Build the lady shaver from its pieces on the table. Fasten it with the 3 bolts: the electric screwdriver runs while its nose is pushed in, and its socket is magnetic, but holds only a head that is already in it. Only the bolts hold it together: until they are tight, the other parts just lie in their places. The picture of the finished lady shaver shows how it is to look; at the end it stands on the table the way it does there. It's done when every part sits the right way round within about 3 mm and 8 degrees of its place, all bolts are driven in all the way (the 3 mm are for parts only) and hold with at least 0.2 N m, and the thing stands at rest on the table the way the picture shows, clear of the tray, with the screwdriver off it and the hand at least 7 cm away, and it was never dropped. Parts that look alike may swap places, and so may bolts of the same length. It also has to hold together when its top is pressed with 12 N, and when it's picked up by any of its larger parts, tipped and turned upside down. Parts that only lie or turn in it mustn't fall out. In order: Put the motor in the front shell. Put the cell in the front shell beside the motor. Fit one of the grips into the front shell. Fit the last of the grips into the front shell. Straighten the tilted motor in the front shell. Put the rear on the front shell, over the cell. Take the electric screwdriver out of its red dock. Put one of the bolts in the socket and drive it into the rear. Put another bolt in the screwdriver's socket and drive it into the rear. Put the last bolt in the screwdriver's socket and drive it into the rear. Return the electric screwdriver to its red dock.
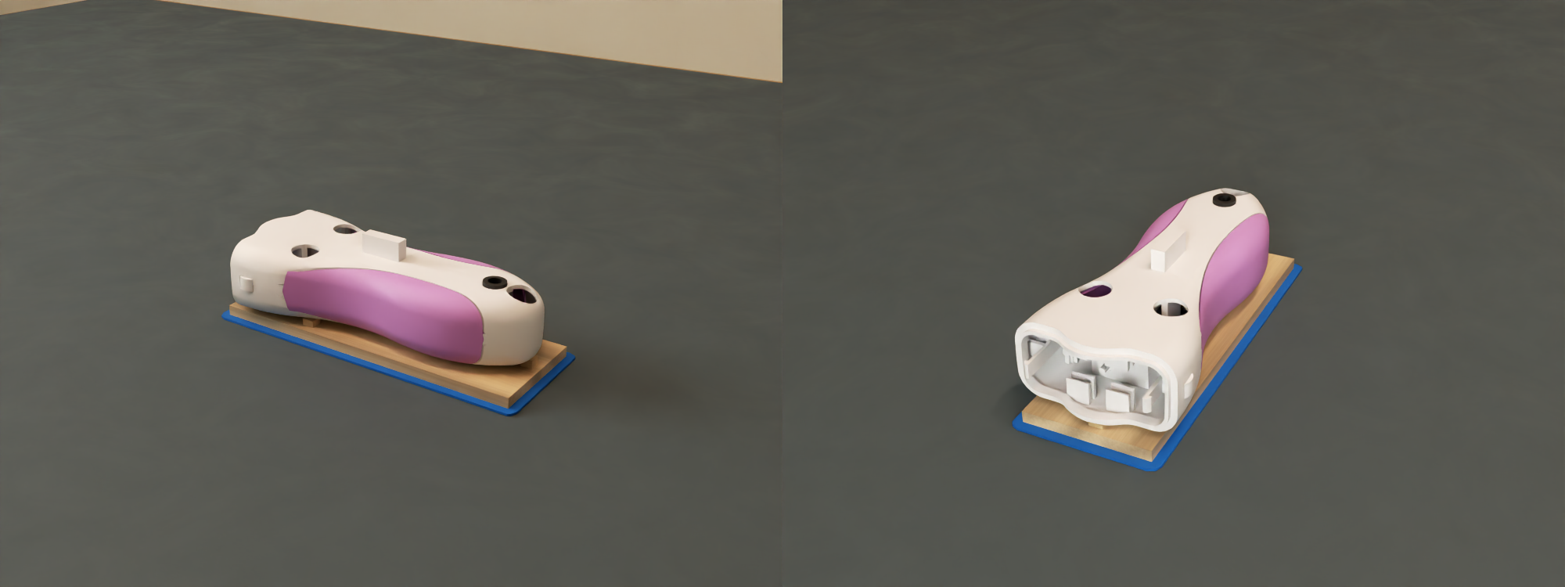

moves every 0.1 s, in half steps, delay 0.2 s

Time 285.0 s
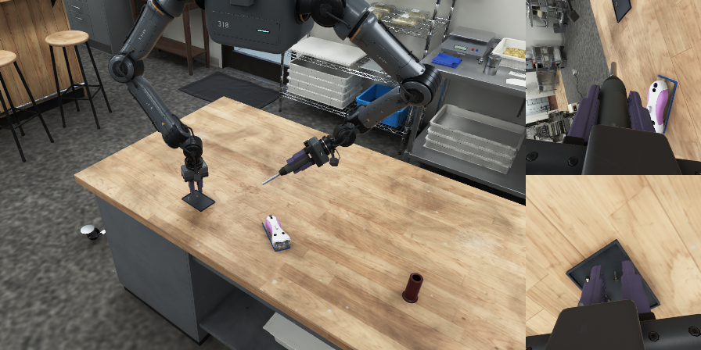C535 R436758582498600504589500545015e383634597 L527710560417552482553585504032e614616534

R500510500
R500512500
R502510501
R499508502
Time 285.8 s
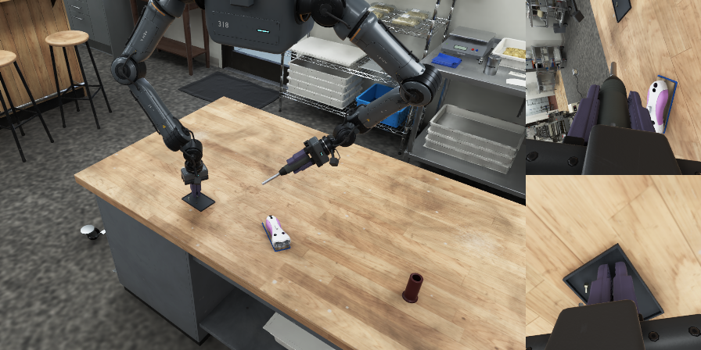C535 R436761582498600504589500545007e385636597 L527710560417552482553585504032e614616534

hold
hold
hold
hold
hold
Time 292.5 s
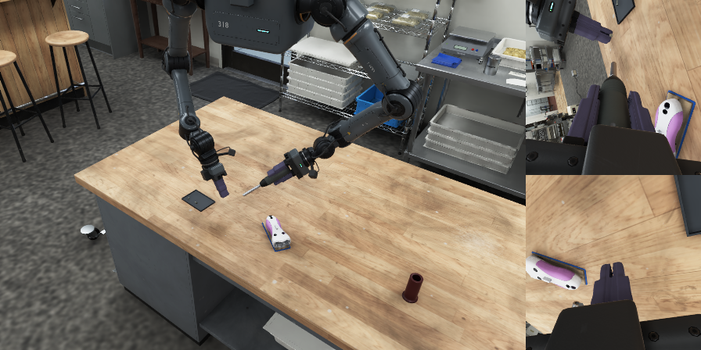C535 R468742555536590477455539580002e420645639 L510720557417552482553585504032e604628534

R517502480513536492500e536506491
R510502485509524494500
R504500491504512498500
R502500497501504498500
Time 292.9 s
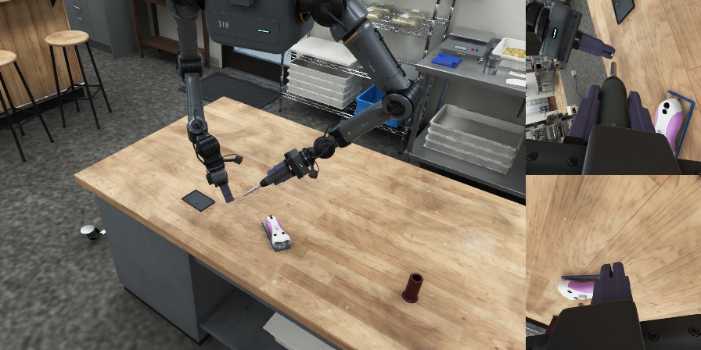C535 R473743549535590476490529595002e432648637 L510720557417552482553585504032e604628534

hold
hold
hold
hold
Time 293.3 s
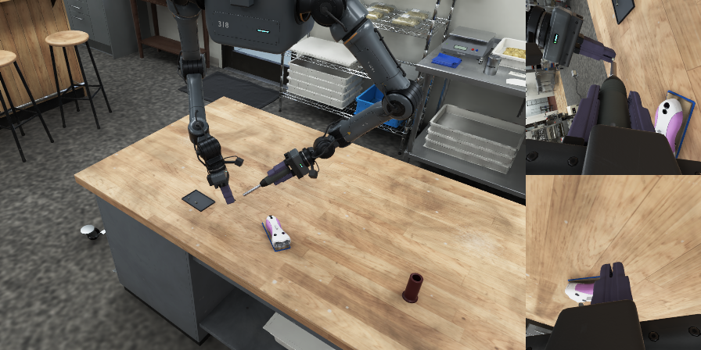C535 R474743548535590476496527596002e434648637 L510720557417552482552585504032e604628534

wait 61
L497500500
L487506498
L476510493
L473510493
L476508495
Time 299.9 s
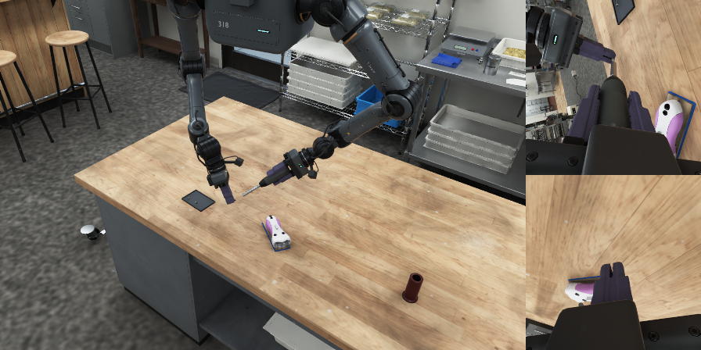C535 R474743548535590476496527596002e434648637 L508721557417552482552585504032e603629534

L485508497
R500498500 L490506497
L494502498
L496500499
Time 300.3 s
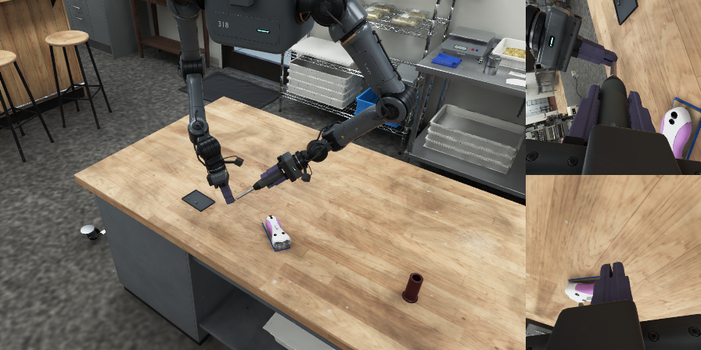C535 R474743548535590476496527596002e434648637 L503723555417552482552585504032e600632535

hold
L498500499
hold
hold
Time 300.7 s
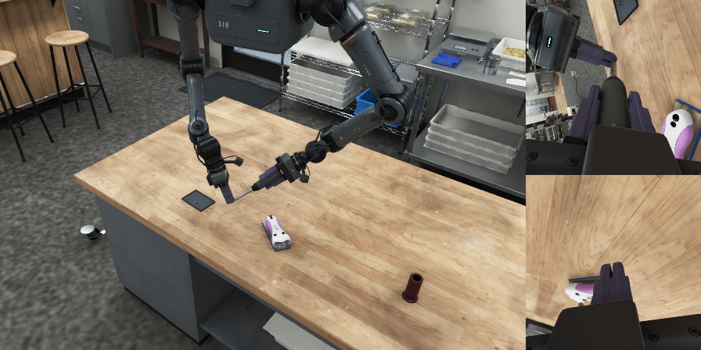C535 R473743548535590476496527596002e434648637 L502724555417552482552585504032e599632535

L500498500
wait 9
L500500497
L498500496
hold
L500500497
L500502500
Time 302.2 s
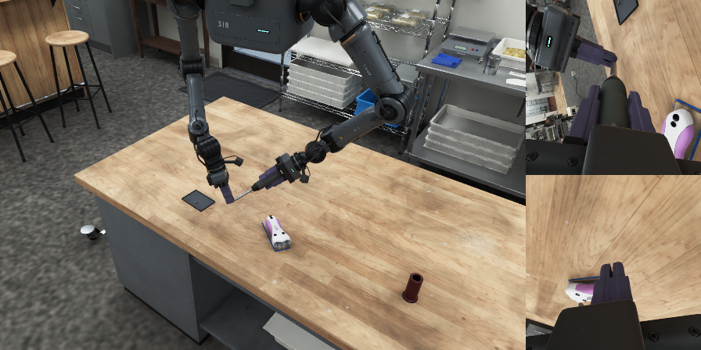C535 R473743548535590476496527596002e434648637 L502724555417552482552585504032e599632534

L500502500502498501500
L499500502513492502500
R502498501 L497498500522486504500
L496496502525484506500
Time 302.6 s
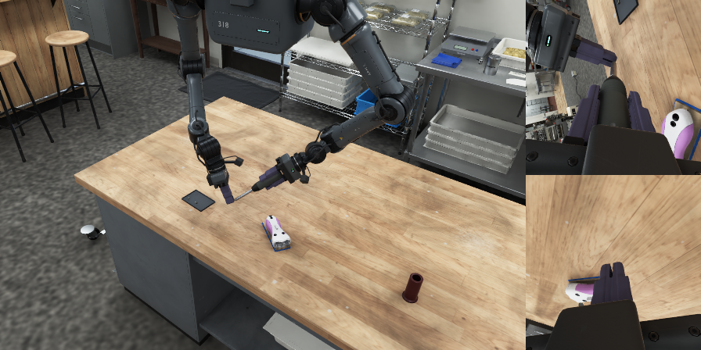C535 R473743548535590476496527596002e434648637 L502724554417552482552585505032e599632535

L493494503527484507500
L494496501527484507500
L496498499526484509500
L498500499526484509500
